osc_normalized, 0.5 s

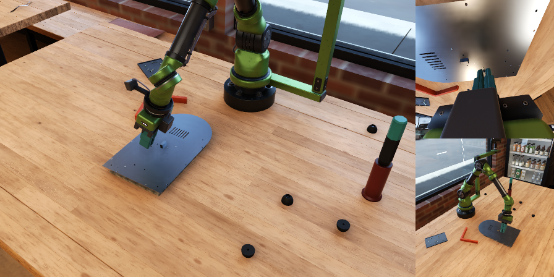R 422 -62 69, 5 -33 -94, 99 17 0, 6. Camera 968 527 720, -63 -45 -63, -58 81 0

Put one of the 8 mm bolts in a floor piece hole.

[0.036, 0.029, -0.141, -0.013, -0.003, 0.013, 1.00]
